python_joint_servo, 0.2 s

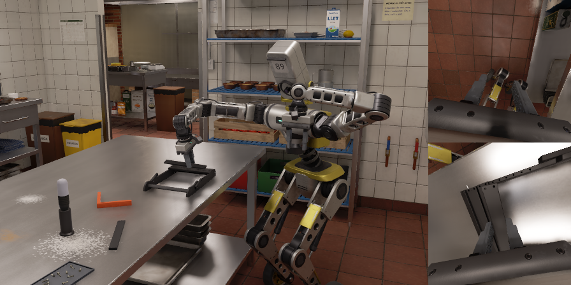R joints 99 36 -100 76 -75 101 -77, 481 -230 81, -27 -6 -96, 86 44 -26, 25. L joints 148 61 -121 117 -57 99 -109, 334 267 237, 0 0 -100, 34 -94 -1, 50. Torso joints 269. Base. Camera 1573 1344 653, -60 -76 -24, -79 62 -1
right.servo_j([1.721, 0.634, -1.754, 1.326, -1.309, 1.756, -1.352])
right.gripper.move(0.025)
left.servo_j([2.587, 1.066, -2.106, 2.036, -1.001, 1.721, -1.906])
left.gripper.move(0.050)
torso.move(0.269)
base.move(0.000, 0.000, 0.000)

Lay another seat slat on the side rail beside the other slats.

right.servo_j([1.715, 0.613, -1.748, 1.311, -1.310, 1.758, -1.393])
right.gripper.move(0.020)
base.move(0.000, 0.000, -0.001)
